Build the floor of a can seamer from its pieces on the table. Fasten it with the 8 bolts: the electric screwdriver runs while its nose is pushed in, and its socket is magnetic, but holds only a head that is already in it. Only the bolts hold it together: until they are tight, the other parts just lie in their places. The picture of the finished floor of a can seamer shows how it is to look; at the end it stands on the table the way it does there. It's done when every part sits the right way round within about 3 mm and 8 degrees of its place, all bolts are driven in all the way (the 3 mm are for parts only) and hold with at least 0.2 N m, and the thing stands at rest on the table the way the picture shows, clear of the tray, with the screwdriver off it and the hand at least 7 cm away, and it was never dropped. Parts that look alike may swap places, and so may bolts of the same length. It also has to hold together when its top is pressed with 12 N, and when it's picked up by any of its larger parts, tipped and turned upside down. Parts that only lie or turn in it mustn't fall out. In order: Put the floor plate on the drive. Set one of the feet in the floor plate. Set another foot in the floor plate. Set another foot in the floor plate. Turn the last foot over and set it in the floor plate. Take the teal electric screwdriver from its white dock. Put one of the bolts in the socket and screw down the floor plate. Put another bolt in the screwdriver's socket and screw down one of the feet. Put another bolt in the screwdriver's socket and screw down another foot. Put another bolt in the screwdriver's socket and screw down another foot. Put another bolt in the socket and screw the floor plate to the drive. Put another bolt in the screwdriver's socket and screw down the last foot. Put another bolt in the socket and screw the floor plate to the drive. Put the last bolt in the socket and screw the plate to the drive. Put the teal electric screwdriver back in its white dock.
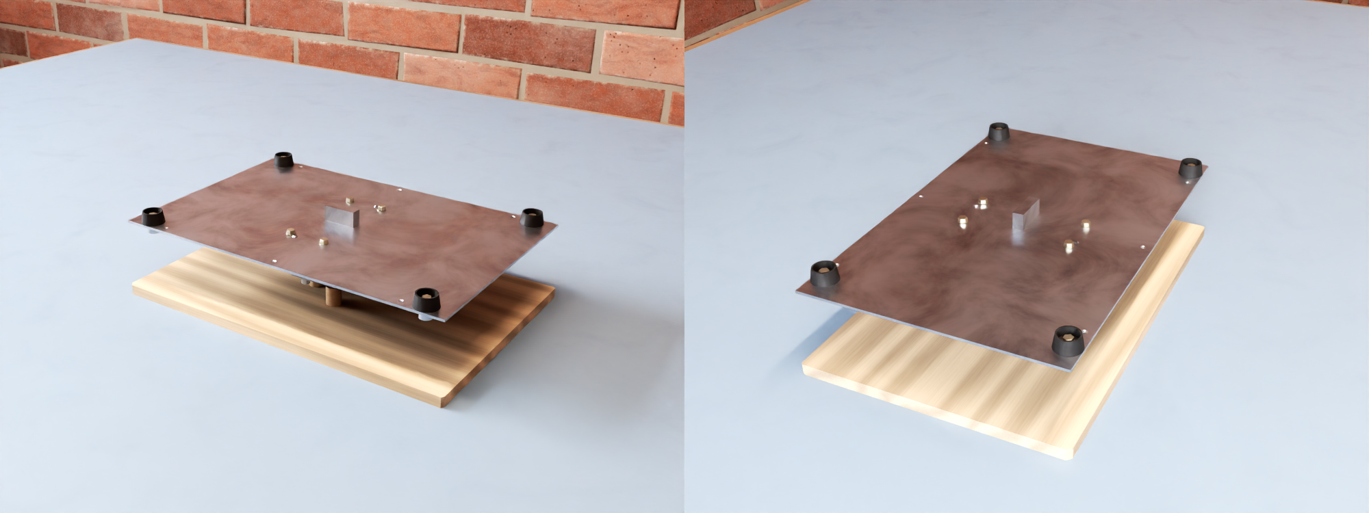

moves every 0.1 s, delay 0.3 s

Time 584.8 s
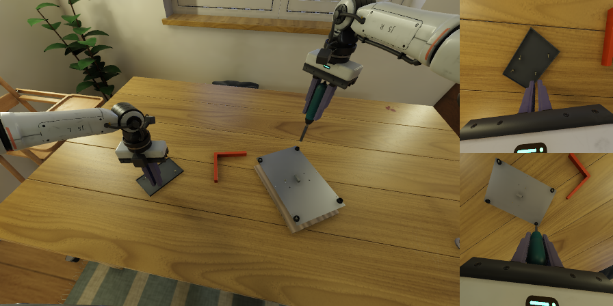C550 R562601370499600500439500579031e578532296 L435647334500600491600500502008e389551287

hold
hold
hold
hold
hold
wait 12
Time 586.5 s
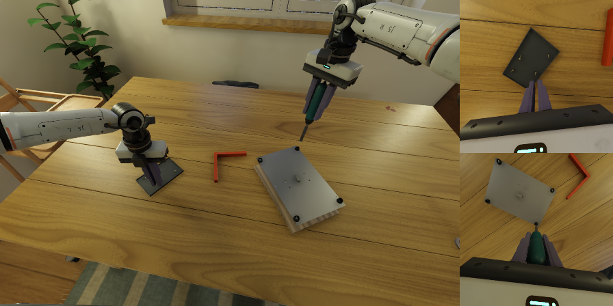C550 R562601370499600500439500579031e578532296 L435647334500600491600500502008e389551287

hold
R499503499 L500502504501499501503
R498510497 L500505510503498501500
R498514496 L500508515505497500500
R498511498 L500510518506497500500
R499507499 L501510515505498500500
R499503500 L500508509
R500502500 L500507504501499500500
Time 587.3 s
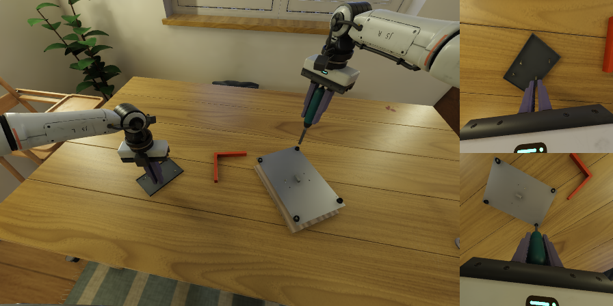C550 R561604369499600500439500579031e580533295 L435649338500600495600500505008e391552288

R500502499 L499507501
R500502499 L500505500501500500496
R500502499 L500502500
R499502500
R499502500
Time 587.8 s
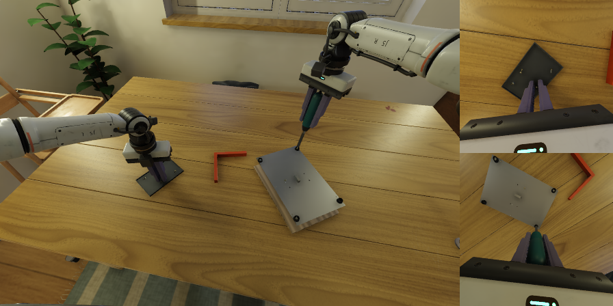C550 R561607368499600500439500579031e580534295 L435653342500600500600500507011e393554289

L500500500500500500497
hold
L499497500
L498492501500500500507
L496491504
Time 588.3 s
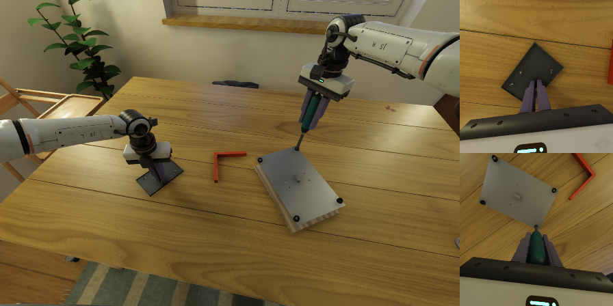C550 R561609368499600500439500579031e580535296 L435654343500600500600500507006e393555289

L493497507
L492503507
L495507504
L499507501500500500514
L500503500500500500505
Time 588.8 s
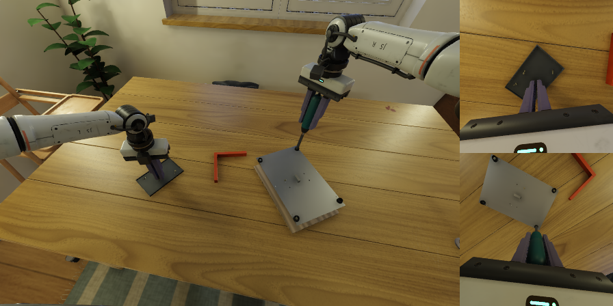C550 R561609368499600500439500579031e580535296 L433652344500600500600500507006e392554289

hold
L500500500
hold
hold
L500498500
